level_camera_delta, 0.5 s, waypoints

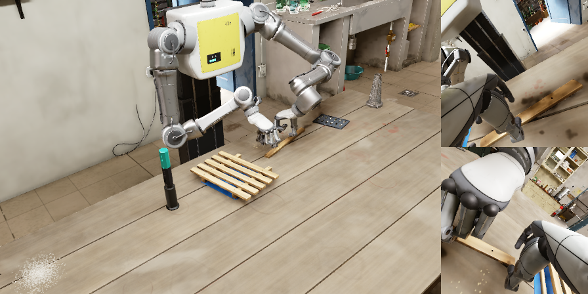R 140 833 1428, 4 100 -5, 67 -6 -74, 24, tips 15 23 122, 17 78 124, 7 47 80, -11 44 71. L 224 828 1516, -5 100 4, 77 6 -64, 21, tips 15 -25 123, 17 -77 123, 7 -47 80, -11 -44 72. Base. Camera 876, -4 50 87, 100 7 0

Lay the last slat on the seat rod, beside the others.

R505544494501494500501t500501500i500501499m500500500r500500500 L502544500498493496501t500500500i500500500m500500500r500500500 B500500500
